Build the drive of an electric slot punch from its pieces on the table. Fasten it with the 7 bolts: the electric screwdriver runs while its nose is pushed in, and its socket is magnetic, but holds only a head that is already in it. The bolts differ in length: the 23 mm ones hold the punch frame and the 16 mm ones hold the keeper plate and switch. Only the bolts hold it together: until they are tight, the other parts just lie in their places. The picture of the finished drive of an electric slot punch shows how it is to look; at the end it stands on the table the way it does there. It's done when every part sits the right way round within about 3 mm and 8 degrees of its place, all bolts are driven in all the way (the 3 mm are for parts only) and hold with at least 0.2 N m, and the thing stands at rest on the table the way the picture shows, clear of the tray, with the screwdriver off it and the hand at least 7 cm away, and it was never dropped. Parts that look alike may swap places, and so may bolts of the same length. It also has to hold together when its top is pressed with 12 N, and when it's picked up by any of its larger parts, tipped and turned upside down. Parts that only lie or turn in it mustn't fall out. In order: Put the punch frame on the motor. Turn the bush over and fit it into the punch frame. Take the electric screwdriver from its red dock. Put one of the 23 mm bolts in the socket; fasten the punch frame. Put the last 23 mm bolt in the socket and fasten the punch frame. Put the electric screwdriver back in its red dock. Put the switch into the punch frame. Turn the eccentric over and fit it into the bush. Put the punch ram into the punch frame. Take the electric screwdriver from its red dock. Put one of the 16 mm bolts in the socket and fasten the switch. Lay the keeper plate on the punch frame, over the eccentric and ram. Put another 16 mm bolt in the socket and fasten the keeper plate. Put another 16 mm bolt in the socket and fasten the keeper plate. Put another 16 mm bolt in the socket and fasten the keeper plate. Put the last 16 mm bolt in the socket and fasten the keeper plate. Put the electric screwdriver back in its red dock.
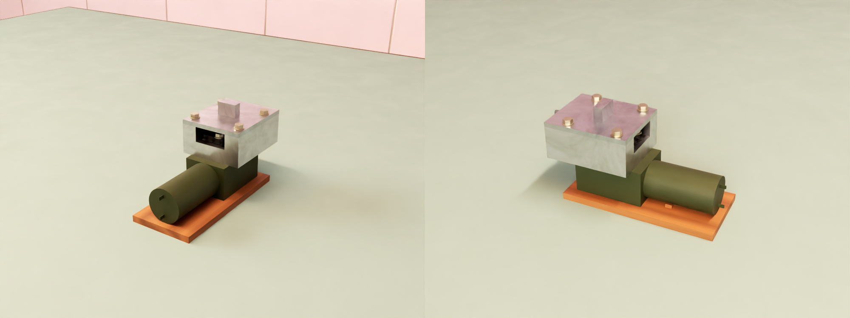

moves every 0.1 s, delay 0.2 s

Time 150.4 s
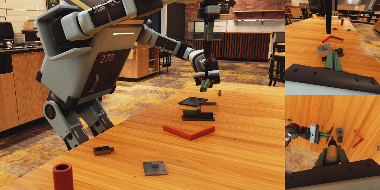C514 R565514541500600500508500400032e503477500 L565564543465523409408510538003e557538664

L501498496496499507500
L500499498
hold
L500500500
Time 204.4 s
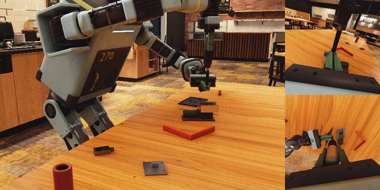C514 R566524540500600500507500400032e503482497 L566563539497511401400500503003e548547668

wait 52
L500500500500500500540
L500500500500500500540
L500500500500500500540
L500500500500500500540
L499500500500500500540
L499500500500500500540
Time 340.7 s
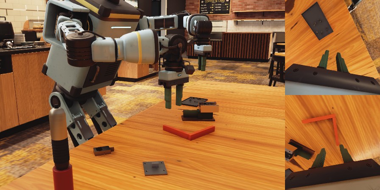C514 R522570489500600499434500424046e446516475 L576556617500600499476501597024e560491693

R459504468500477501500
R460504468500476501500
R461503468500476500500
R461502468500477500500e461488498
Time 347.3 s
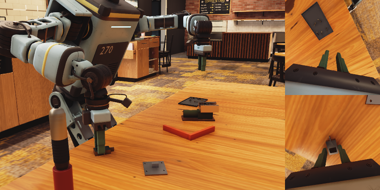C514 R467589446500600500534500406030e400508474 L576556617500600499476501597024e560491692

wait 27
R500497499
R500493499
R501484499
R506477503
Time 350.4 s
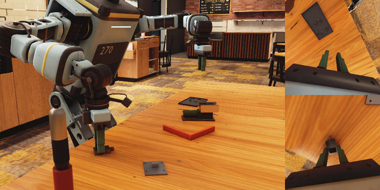C514 R467588446500600500534500406029e399508474 L576556617500600499476501597024e560491692

R517476513500502500500
R528479522500504500500
R536483528500504500500e522502495
R539486532500504500500
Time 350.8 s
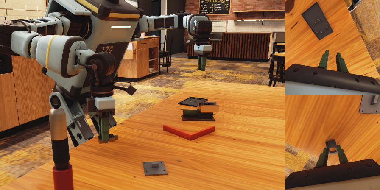C514 R472579449500600500532500405029e400507473 L576556617500600499476501597024e560491692

R541490533500504500500
R543493534500505500500
R544492535500505500500
R544491535501504500500
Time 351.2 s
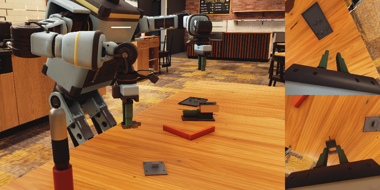C514 R492573465500600499525499403029e416510471 L576556617500600499476501597024e560491692

R543492535501504500500e543504503
R542493534500505499500
R540494533500505499500
R540495534500505500500
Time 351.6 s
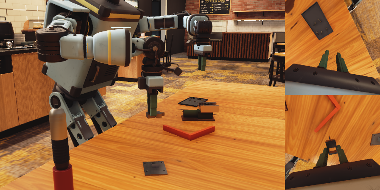C514 R511570480500600500518500402029e435513472 L576556617500600499476501597024e560491692

R540496535500505500500
R540497536500504500500e544501517
R540498536500504499500
R540498535500505499500
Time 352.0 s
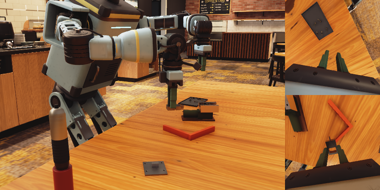C514 R529568495500600500511500401029e454515478 L576556617500600499477501597024e560491692

R541499535500505500500
R542500534500505500500
R541502533500505499500e540497533
R538504531499504499500
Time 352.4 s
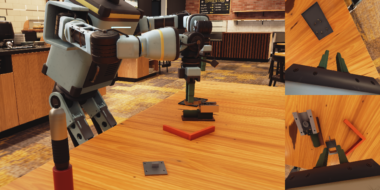C514 R548568511500600500503500400029e474516490 L576556617500600499476501597024e560491692

R533505528499503499500
R526506523500503499500
R517503514
R509501507
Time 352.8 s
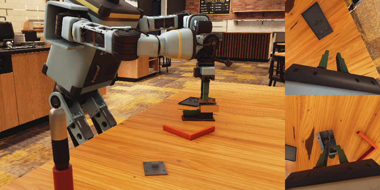C514 R563570523500600499497499400029e487515505 L576556617500600499476501597024e560491692

R504500502500501500500
hold
hold
hold
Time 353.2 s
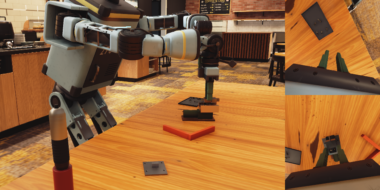C514 R565570525500600499496499400029e490515508 L576556617500600499477501597024e560491692

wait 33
R500499500501500499500
R500499500503500497500
R499500500506500495500
R499502500509501494500
R499504499510501494500
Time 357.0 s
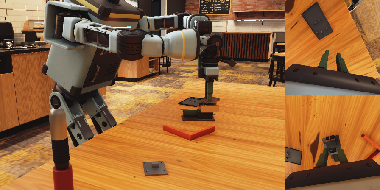C514 R565570525502600501496501400029e489515506 L576556617500600499476501597024e560491692

R500504499507500496500
R501502500503500498500
R501501501
hold
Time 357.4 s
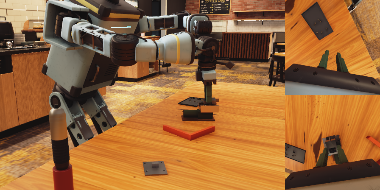C514 R565572524511598514496515401029e483519501 L576556617500600499477501597024e560491692

hold
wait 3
R500501500
R500503500
R500503500
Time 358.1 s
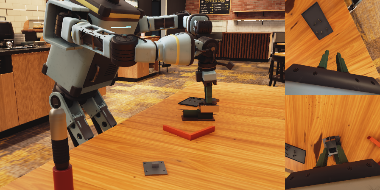C514 R565572525511598514496515401029e483520501 L576556617500600499476501597024e560491692

R500502500
R500503499
hold
R501502499500500500500
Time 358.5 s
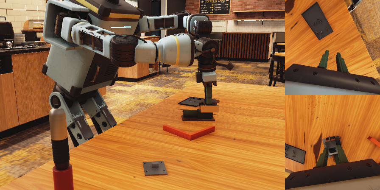C514 R565573524511598514496515401029e483520502 L576556617500600499476501597024e560491692

R501502498
R502502498
R502502498498501501500
R502501498495500502500
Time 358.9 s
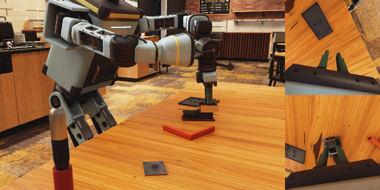C514 R565573524511598515496515401029e484520502 L576556617500600499476501597024e560491692

R501501498493500503500
R501501499493500504500
R501501500493500504500
R501501500493500504500
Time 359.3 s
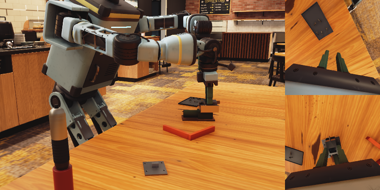C514 R566574524507599508496508400029e486519504 L576556617500600499476501597024e560491692

R501501499495500504500
R500501500497499502500
R500502500
R500503499
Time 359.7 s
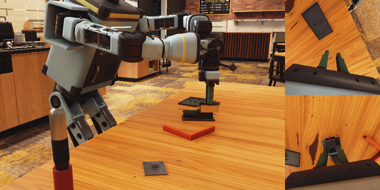C514 R566574525500600500496500400029e490517509 L576556617500600499476501597024e560491692

hold
R500502500
R500502500
R500502500500500500500
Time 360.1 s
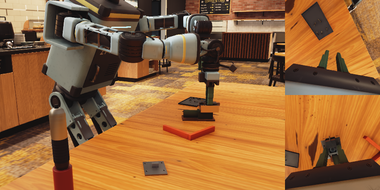C514 R566575525500600499496499400029e490517509 L576556617500600499477501597024e560491692

hold
R500503499
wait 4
R500501500
R500500500
R500499500
R500500500500500500515
R500500500500500500506
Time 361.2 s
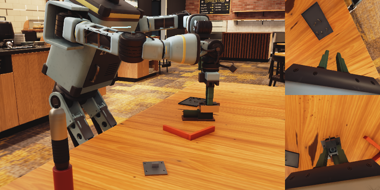C514 R566575525500600500496500400029e490517509 L576556617500600499476501597024e560491692

hold
hold
hold
R500498500
R499496500
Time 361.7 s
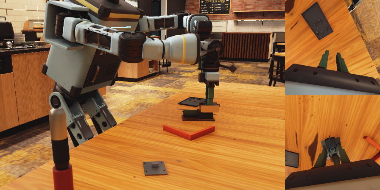C514 R566575525500600500496500400035e490517509 L576556617500600499476501597024e560491692

hold
hold
R500500500500500500485
hold
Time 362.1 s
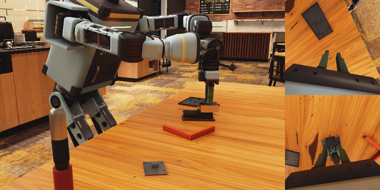C514 R565574525500600500496500400035e490517509 L576556617500600499476501597024e560491692

hold
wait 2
R501501500
R501502499
R500502500
